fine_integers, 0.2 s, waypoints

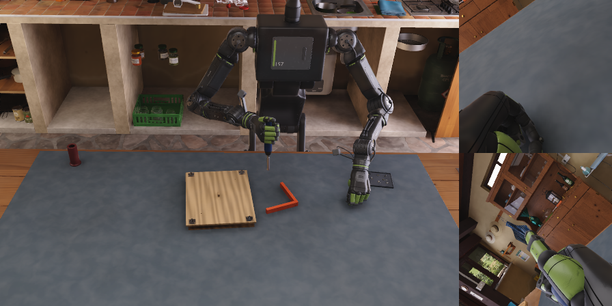R 491 -50 322, 18 98 9, 98 -18 3, 0, tips 65 95 80, 22 46 73, 5 45 74, -12 42 73, -29 45 71. L 521 216 -4, 3 -14 -99, -100 7 -4, 0, tips 17 -40 106, 19 -53 108, 7 -44 74, -10 -41 66, -21 -39 59. Base. Camera 1916 -252 1201, -82 0 -57, 0 100 1
49097,-5046,32228,-12563,-10841,-14126,0,6489,9531,7990,2234,4574,7289,492,4492,7360,-1170,4246,7312,-2892,4462,7085,52057,21649,-437,20916,-22420,1898,0,1749,-3967,10627,1889,-5284,10828,665,-4378,7420,-1039,-4070,6586,-2117,-3923,5934,0,0,0

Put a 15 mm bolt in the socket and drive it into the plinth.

49141,-5005,32296,-12609,-10881,-14095,0,6439,9541,7930,2248,4528,6925,510,4537,6903,-1177,4236,6976,-2899,4492,6995,51982,21687,-676,20917,-22406,1872,0,1751,-3846,10612,1857,-5143,10808,665,-4378,7220,-951,-3993,6552,-2117,-3923,5834,-23,85,-1
